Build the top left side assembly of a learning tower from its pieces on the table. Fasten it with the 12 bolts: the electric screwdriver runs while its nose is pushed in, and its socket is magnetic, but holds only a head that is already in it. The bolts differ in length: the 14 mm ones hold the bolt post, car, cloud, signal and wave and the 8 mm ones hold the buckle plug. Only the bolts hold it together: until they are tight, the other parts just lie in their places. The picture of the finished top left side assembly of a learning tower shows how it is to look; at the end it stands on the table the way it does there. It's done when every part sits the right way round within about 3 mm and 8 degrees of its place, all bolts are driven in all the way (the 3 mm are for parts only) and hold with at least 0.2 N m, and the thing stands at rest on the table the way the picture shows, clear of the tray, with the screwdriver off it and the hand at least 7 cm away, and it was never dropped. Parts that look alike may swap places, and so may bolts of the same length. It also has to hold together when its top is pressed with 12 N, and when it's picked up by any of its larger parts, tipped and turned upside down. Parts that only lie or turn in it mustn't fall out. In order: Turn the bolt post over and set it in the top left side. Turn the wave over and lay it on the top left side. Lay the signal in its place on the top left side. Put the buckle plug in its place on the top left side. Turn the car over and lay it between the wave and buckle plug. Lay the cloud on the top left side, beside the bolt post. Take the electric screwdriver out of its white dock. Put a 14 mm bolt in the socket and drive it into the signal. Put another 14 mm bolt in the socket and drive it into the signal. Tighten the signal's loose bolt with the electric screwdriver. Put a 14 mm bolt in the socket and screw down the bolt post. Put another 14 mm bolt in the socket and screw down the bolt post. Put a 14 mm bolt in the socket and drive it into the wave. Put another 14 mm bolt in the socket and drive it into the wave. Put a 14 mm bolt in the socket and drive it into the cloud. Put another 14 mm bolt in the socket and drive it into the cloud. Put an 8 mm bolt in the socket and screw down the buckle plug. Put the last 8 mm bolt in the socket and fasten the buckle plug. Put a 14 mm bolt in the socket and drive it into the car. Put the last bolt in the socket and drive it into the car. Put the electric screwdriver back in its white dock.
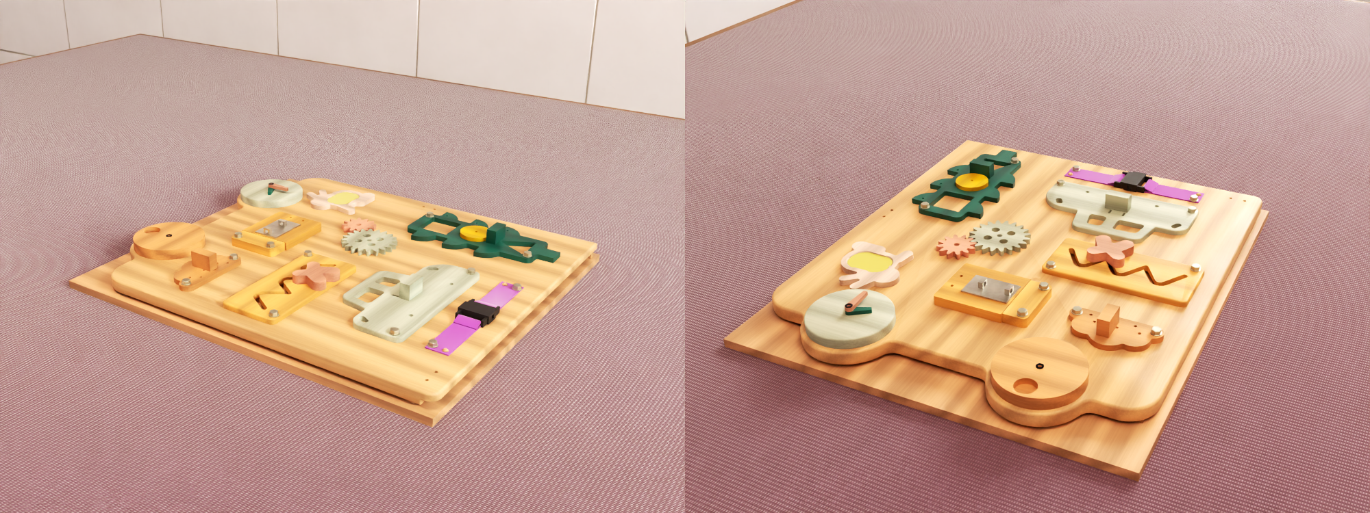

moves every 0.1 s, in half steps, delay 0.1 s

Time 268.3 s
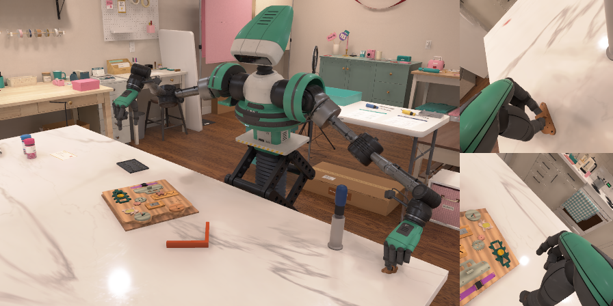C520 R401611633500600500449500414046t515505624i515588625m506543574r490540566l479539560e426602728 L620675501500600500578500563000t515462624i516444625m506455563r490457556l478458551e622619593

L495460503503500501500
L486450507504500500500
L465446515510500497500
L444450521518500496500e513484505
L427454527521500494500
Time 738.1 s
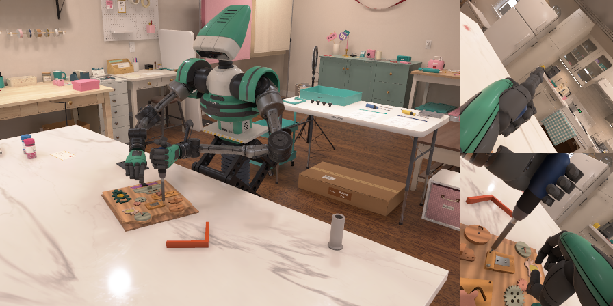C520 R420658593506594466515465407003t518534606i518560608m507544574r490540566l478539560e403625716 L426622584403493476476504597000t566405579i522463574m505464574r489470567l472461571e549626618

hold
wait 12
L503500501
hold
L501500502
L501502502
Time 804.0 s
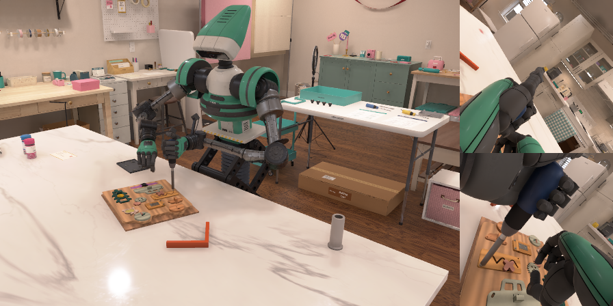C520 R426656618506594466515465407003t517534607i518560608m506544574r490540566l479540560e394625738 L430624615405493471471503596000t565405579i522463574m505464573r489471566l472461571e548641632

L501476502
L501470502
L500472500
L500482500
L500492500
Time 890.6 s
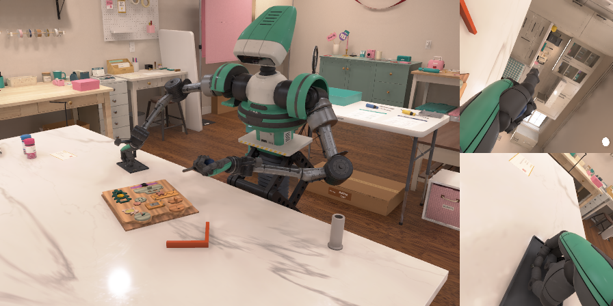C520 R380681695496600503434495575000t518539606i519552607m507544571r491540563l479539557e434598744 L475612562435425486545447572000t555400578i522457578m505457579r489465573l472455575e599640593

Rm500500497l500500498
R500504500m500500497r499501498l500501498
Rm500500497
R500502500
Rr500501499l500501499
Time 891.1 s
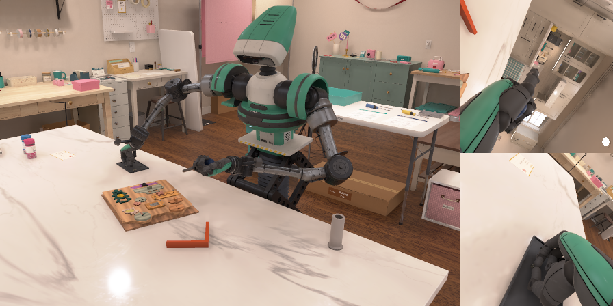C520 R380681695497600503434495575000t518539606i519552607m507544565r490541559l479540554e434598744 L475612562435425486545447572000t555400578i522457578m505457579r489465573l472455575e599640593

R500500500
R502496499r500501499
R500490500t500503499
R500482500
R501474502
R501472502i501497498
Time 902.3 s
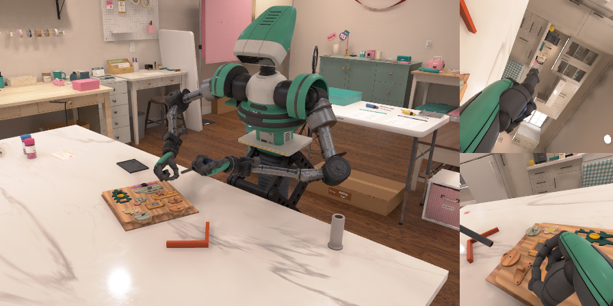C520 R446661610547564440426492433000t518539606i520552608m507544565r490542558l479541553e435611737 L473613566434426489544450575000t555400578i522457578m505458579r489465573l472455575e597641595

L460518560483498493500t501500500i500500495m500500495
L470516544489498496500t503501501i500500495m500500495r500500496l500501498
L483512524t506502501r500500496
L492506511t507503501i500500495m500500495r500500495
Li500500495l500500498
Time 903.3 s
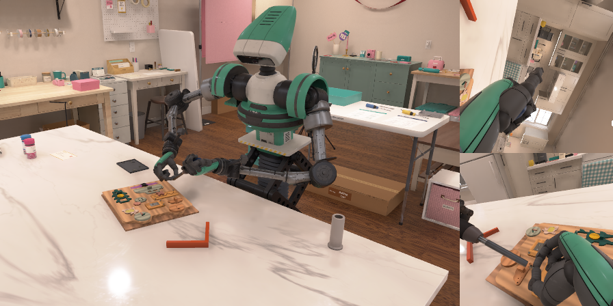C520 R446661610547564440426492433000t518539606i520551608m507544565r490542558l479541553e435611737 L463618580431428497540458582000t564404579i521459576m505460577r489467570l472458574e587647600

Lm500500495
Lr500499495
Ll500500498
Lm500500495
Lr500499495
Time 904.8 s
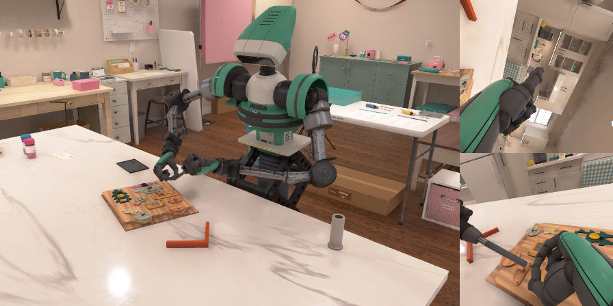C520 R446661610547564440426492433000t518539606i520551608m507544565r490542558l479541553e435611737 L463618580431428497540458582000t564404579i522461575m505462575r489469568l472459572e587647600

hold
hold
Lm501499494
Ll500500498
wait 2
R502500499 Lm500499494l500500497
R504500496
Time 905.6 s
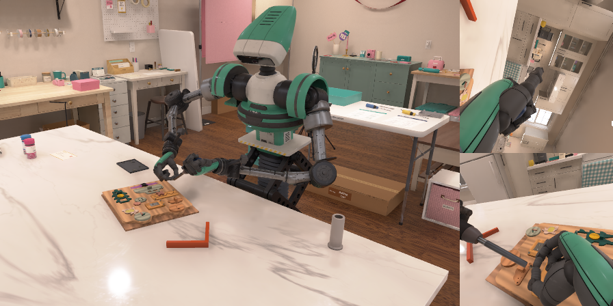C520 R446661610547564440426492433000t518539606i520551608m507544565r490542558l479541553e435611737 L463618580431428497540458582000t564404579i522461575m505462575r489469568l472460572e587647600

R504500494
R503498496 Lr500499495
R502496499 Lm500499494
R502496499
hold
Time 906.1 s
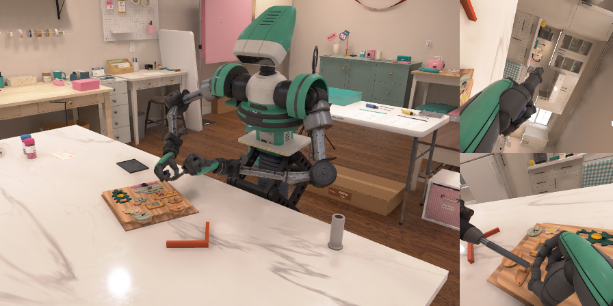C520 R447661609547564440426492433000t518539606i520551608m507544565r490542558l479541553e435612736 L463618580431428497540458582000t564404579i522462574m505462575r489470567l472460572e587647600

R502498499
R502498499 Ll500500497
hold
R502498499
hold
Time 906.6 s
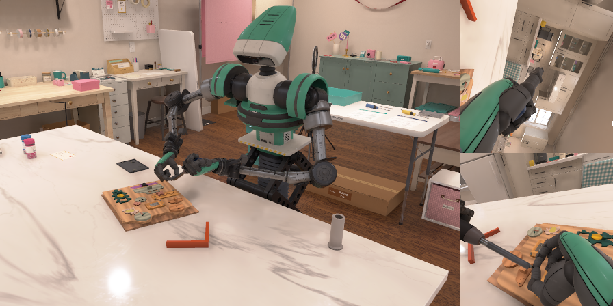C520 R447661609547564440426492433000t518539606i520551608m507544565r490542558l479541553e435612736 L463618580431428497540458582000t564404579i522462574m505462575r489470567l472461571e587647600

hold
Lr500499495
R503498501
hold
Lm500499494
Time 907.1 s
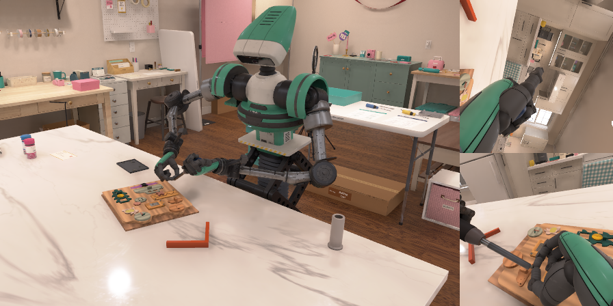C520 R447661609547564440426492433000t518539606i520551608m507544565r490542558l479541553e435612736 L463618580431428497540458582000t564404579i522462574m505463574r489470567l472461571e587647600

hold
R502498499
hold
hold
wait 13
R498500501
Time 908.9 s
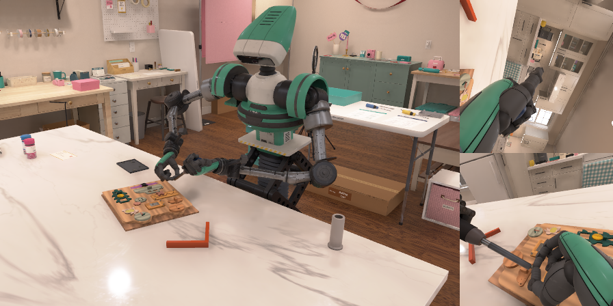C520 R447661609547564440426492433000t518539606i520551608m507544565r490542558l479541553e435612736 L463618580430428497540458582000t564404579i522462574m505463574r489470567l472461571e587647600

R497502504
R496504504
hold
R497502504
hold
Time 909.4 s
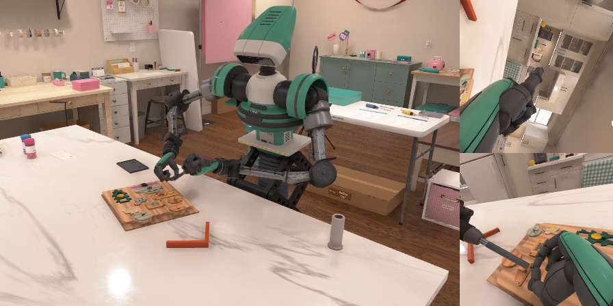C520 R446661609547564440426492433000t518539606i520551608m507544565r490542558l479541553e435612736 L463618580431428497540458582000t564404579i522462574m505463574r489470567l472461571e587647600

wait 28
R502498499
R504498496
R506498495
hold
R504496498
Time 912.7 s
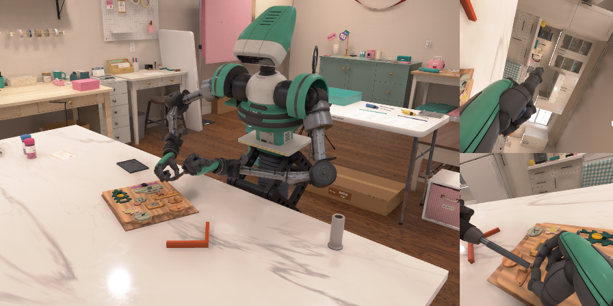C520 R447661609547564440426492433000t518539606i520551608m507544565r490542558l479541553e435612736 L463618580431428497540458582000t564404579i522462574m505463574r489470567l472461571e587647600

hold
R502496499
hold
R502498499
hold
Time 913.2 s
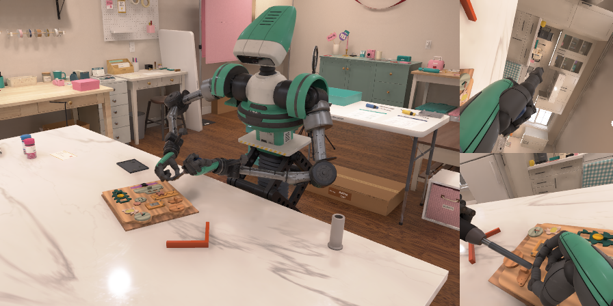C520 R447661608547564440426492433000t518539606i520551608m507544565r490542558l479541553e435612736 L463618580431428497540458582000t564404579i522462574m505463574r489470567l472461571e587647600

hold
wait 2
R503498501
hold
R502498499
hold
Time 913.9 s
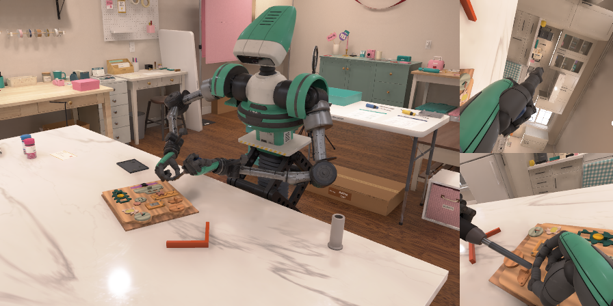C520 R448661608547564440426492433000t518539606i520551608m507544565r490542558l479541553e435613736 L463618580430428497540458582000t564404579i522462574m505463574r489470567l472461571e587647600

hold
R502496499
hold
hold
L499500503500500500500
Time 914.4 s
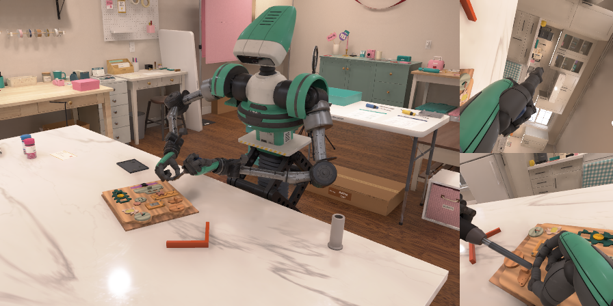C520 R448661608547564440426492433000t518539606i520551608m507544565r490542558l479541553e435613736 L463618580430428497540458582000t564404579i522462574m505463574r489470567l472461571e588647600

hold
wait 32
Rt501503499i500498498
hold
hold
hold
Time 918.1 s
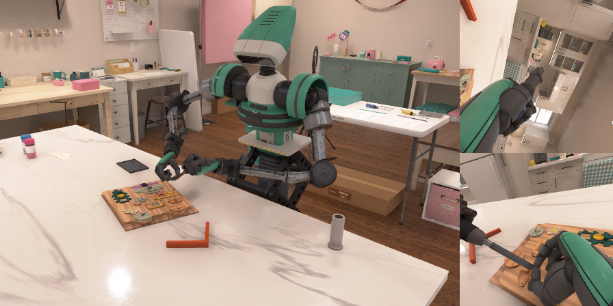C520 R448660608547564440426492433000t518538606i519551607m507544565r490542558l479541553e435613736 L463618580430428498540458582000t564404579i522462574m505463574r489470567l472461571e587647600

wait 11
Rt501503498
hold
Ri500498499
hold
hold
hold
hold
hold
hold
hold
hold
R502500499t500502499
Rt500501500i500499500
Rt500499500i500501500 Li500499494
Rt500498500i500502500
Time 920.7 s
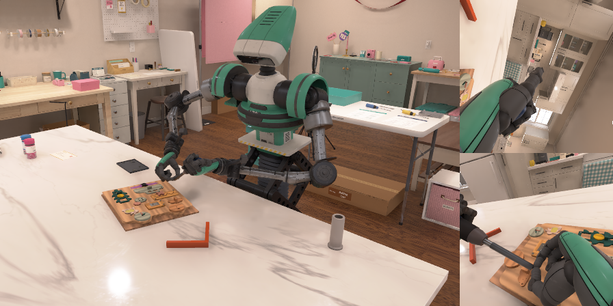C520 R448661608547564440426492433000t518538606i519551607m507544565r490542558l479541553e435613736 L463618580430428498540459582000t564404579i522462574m505463574r489470567l472461571e587647600

Rt500497500i500503500
Rt500497500i499503500
Rt500499500i499503500
Ri499503500m500500501r500500501l500500501
Rt500499500i499506500m500500502
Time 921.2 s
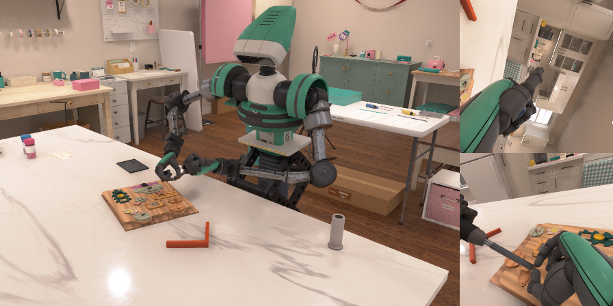C520 R448661608547564440426492433000t517535606i519555607m507544565r490542558l479541553e435613736 L463618580430428498540459582000t564404579i522462574m505463574r489470567l472461571e587647600

Ri499504500r500499504l500500502
Rm500500502r500499505
Rt500499500m499500506l500500502
L502496499
Rm500500505r500500502l500500502 L504494496e505494491
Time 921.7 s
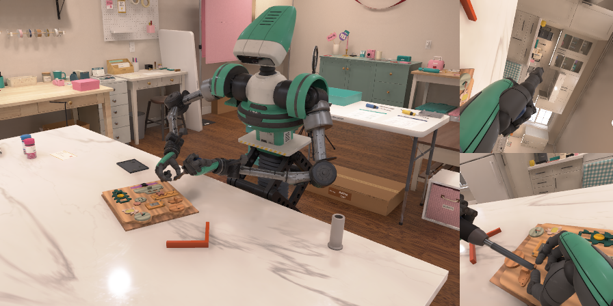C520 R448660608547564440426492433002t517534606i518560607m506544569r490540563l478541555e435613736 L463618580430428497540458582000t564404579i522462574m505463574r489470567l472461571e587647600

Rr500500502 L507488492499500498500
Rl500500502 L507480492496500496500
R498500505l501498503 L503472496491500491500
R492504515 L492468511483498484500
R485506528499498503500l500499501 L480468528475498477500
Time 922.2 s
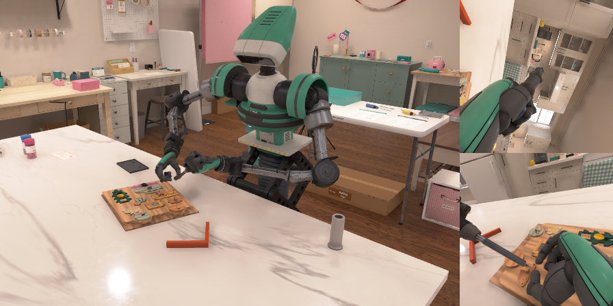C520 R448661608547564440426492433003t517534606i518560607m507543574r490540566l478540559e435613736 L464615579428431500538460583000t564404579i522462574m505463574r489470567l472461571e589645597

R478508537502496508500 L469472540468498471500
R476506537505494515500 L460476546464498469500
R480498519508488530500l501500500 L458480550464498469500e462478468
R487490500511484541500 L456488551463498467500
R490484485514482547500 L454498552465498466500
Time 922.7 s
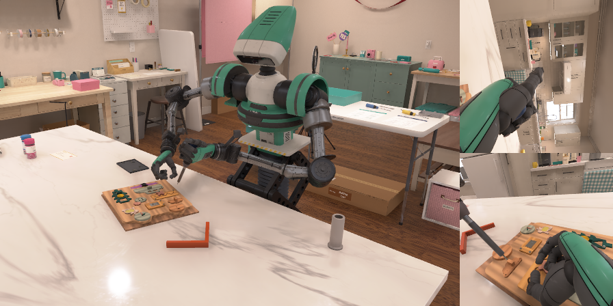C520 R442662616542572444431485429003t517534606i518560607m507543574r490540566l478539560e435607741 L455609590413454515528477593000t564404579i522462574m505463574r489470567l472461571e583641591

R492482479516480550500 L454506552466498468500
R495482480517480552500e482486469 L460514549467498469500
R497482481514480551500 L465522542471500474500
R497482481513480549500 L476532528479500481500
R498486483512484543500 L487536515488500488500
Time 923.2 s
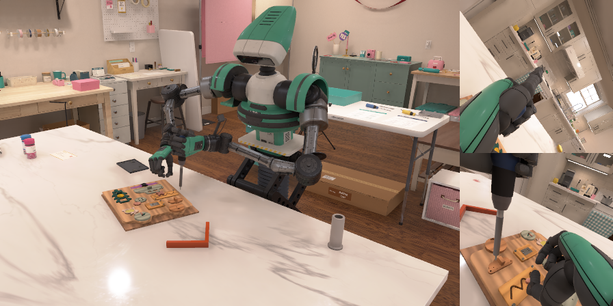C520 R439659612511591460457468416003t517534606i518560607m507543574r490540566l479539560e431603734 L443613603404486523523499597000t564404579i522462574m505463574r489470567l472461571e571637587

R498488487509488531500 L496530506
R500494491507492519500 L499518503
L501506502
R500498500499500503500
hold
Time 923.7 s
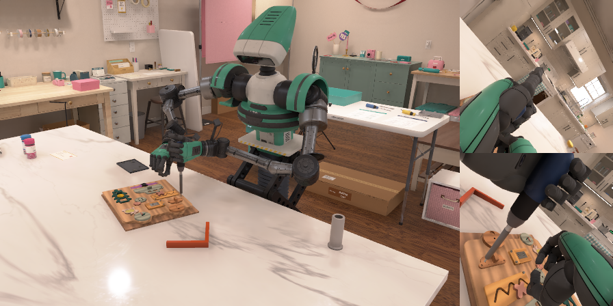C520 R438657609492594467474466410003t517534606i518560607m507543574r490540566l479539560e429603729 L441620605403491523523503597000t564404579i522462574m505463574r489470567l472461571e570638589

R501498502500500500500
L500498500499500498500
hold
hold
hold
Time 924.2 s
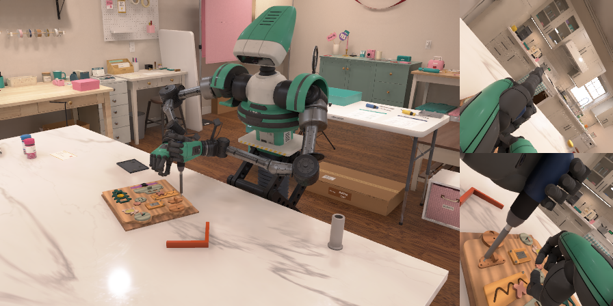C520 R437657609491594467474465410003t517534606i518560607m507543574r490540566l479539560e429603729 L441620605403492523523503597000t564404579i522462574m505463574r489470567l472461571e570638589

hold
hold
hold
hold
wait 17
L502504504
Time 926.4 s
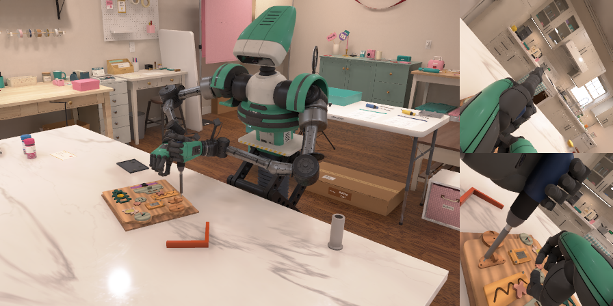C520 R437657609491594467474465410003t517534606i518560607m507543574r490540566l479539560e429603729 L441620605403492523523503597000t564404579i522462574m505463574r489470567l472461571e570638589

L503508505
L501508506
L499506503
L501504502
hold
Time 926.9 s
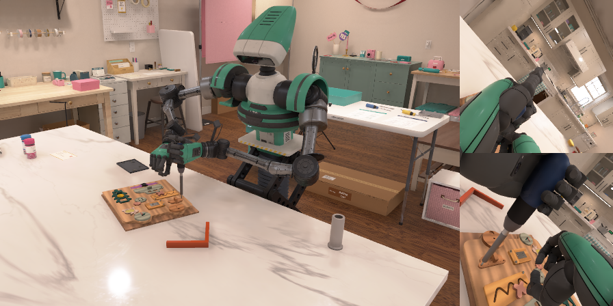C520 R437657609491594467474465410003t517534606i518560607m507543574r490540566l479539560e429603729 L441622606403492523523503597000t564404579i522462574m505463574r489470567l472461571e570639589

hold
hold
L500498500
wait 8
L500500500
hold
L500502500
hold
hold
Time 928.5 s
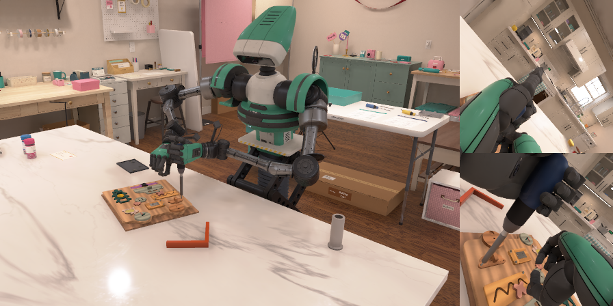C520 R437657609491594467474465410003t517534606i518560607m507543574r490540566l479539560e429603729 L441622606403492523523503597000t564404579i522462574m505463574r489470567l472461571e570639590

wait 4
L500500500
L500502500
L501504502
L501504502
L503506501r500499495
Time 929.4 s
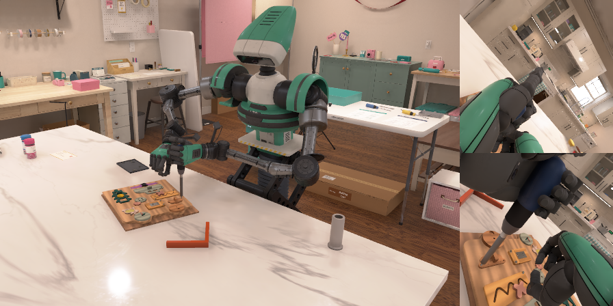C520 R437657609491594467474465410003t517534606i518560607m507543574r490540566l479539560e429603729 L441624606403492523523503597000t564404579i522462574m505463574r489470567l472461571e570639590

L502506499
L500506500
L500506500i500499494
hold
hold
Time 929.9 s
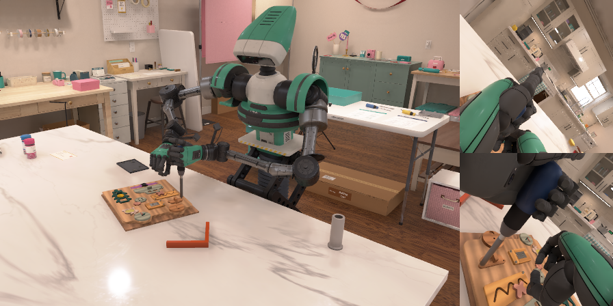C520 R438656609491594466474465410003t517534606i518560607m507543574r490540566l479539560e429603729 L441625606403492523523503597000t564404579i522462574m505463574r489470567l472461571e571640590

Ll500500497
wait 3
L502508499m500499494
L500510500
L500510500
R499500498 L500510500
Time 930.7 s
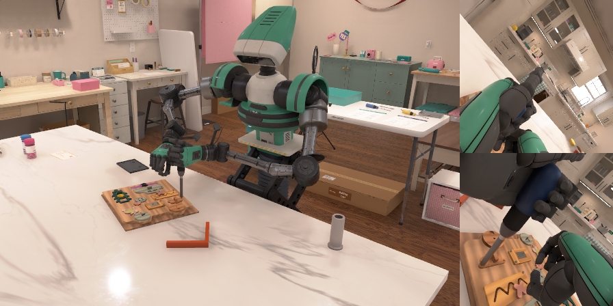C520 R438657609491594466474465410003t517534606i518560607m507543574r490540566l479539560e429603729 L441625606403492523523503597000t564404579i522462574m505463574r489470567l472461571e571640590

L500510500
L500512500
hold
L499510498
hold
